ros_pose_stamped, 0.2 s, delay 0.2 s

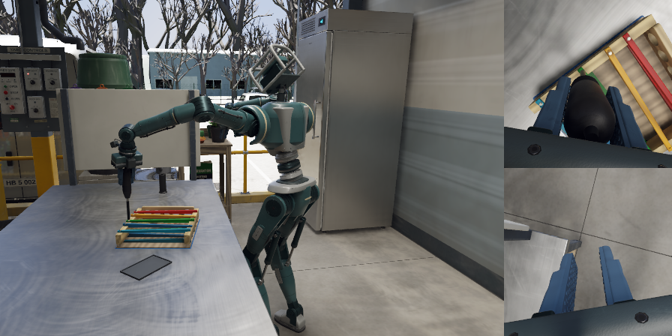R 638 -247 1041, 36 -10 -93, -22 -97 1, 24. L 309 702 992, 24 -4 -97, -17 -98 0, 36. Base. Camera -985 1532 1387, 60 -77 -22, -79 -61 1
right_pose: {position: {x: 0.6380, y: -0.2472, z: 1.0415}, orientation: {x: 0.975, y: -0.110, z: 0.189, w: 0.028}}
right_gripper: {position: 0.0241}
left_pose: {position: {x: 0.3091, y: 0.7017, z: 0.9920}, orientation: {x: 0.989, y: -0.086, z: 0.123, w: 0.009}}
left_gripper: {position: 0.0356}
base: {forward: 0.0000, left: 0.0000, turn_left: 0.000}

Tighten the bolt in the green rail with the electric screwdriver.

right_pose: {position: {x: 0.6381, y: -0.2469, z: 1.0416}, orientation: {x: 0.975, y: -0.110, z: 0.189, w: 0.028}}
left_pose: {position: {x: 0.3091, y: 0.7016, z: 0.9854}, orientation: {x: 0.989, y: -0.086, z: 0.121, w: 0.009}}
left_gripper: {position: 0.0015}
